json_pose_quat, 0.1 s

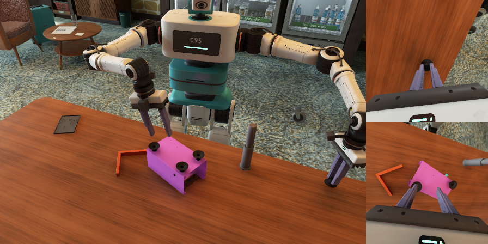R 497 -56 191, 0 26 -97, 14 96 26, 64. L 454 591 66, 1 -5 -100, -94 -33 1, 19. Base. Camera 1281 219 837, -79 -19 -59, -24 97 0
{"right": {"position": [0.497, -0.056, 0.191], "rotation": [0.008, -0.070, -0.989, -0.132], "gripper": 0.064}, "left": {"position": [0.454, 0.591, 0.066], "rotation": [0.020, 0.815, -0.579, 0.019], "gripper": 0.019}, "base": [0.000, 0.000, 0.000]}

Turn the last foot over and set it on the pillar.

{"right": {"position": [0.490, -0.030, 0.212], "rotation": [0.012, -0.055, -0.963, -0.262], "gripper": 0.067}, "left": {"position": [0.455, 0.579, 0.114], "rotation": [0.074, 0.804, -0.587, 0.055], "gripper": 0.013}}
